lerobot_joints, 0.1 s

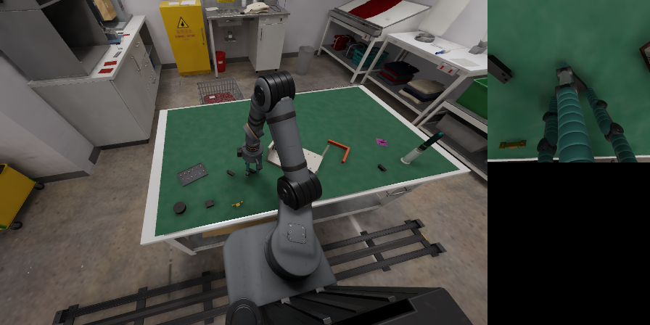R joints 23 -36 36 128 -5 18 -40, 490 3 25, 0 0 -100, 75 -66 0, 57. Torso joints 708. Base. Camera 12 153 773, 58 -13 -80, -22 -98 0
{"j1.pos": 23.1, "j2.pos": -36.1, "j3.pos": 36.3, "j4.pos": 128.3, "j5.pos": -5.3, "j6.pos": 17.8, "j7.pos": -39.8, "grip.pos": 44, "t1.pos": 707.5, "forward.pos": 0.0, "left.pos": 0.0, "turn_left.pos": 0.0}

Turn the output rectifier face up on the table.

{"j1.pos": 23.0, "j2.pos": -36.1, "j3.pos": 36.5, "j4.pos": 128.1, "j5.pos": -5.3, "j6.pos": 17.8, "j7.pos": -39.8, "grip.pos": 38, "t1.pos": 707.5, "forward.pos": 0.0, "left.pos": 0.0, "turn_left.pos": 0.0}
